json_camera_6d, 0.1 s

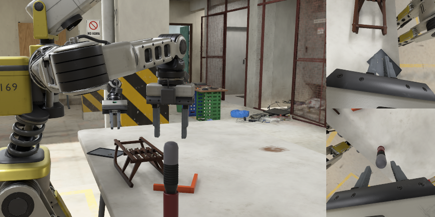R 18 60 862, 0 99 16, 98 3 -19, 56. L -209 77 1529, 10 87 -49, -99 2 -15, 17. Base. Camera 447, 0 -99 -16
{"right": {"position": [0.018, 0.060, 0.862], "rotation": [0.191, -0.157, 0.969, 0.982, 0.032, -0.189], "gripper": 0.056}, "left": {"position": [-0.209, 0.077, 1.529], "rotation": [0.121, -0.496, -0.860, -0.988, 0.024, -0.153], "gripper": 0.017}, "base": [0.000, 0.000, 0.000]}

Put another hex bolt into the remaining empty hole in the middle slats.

{"right": {"position": [0.018, 0.060, 0.862], "rotation": [0.191, -0.157, 0.969, 0.982, 0.032, -0.189], "gripper": 0.056}, "left": {"position": [-0.209, 0.098, 1.536], "rotation": [0.105, -0.627, -0.772, -0.988, 0.023, -0.153], "gripper": 0.017}, "base": [0.000, 0.000, 0.000]}
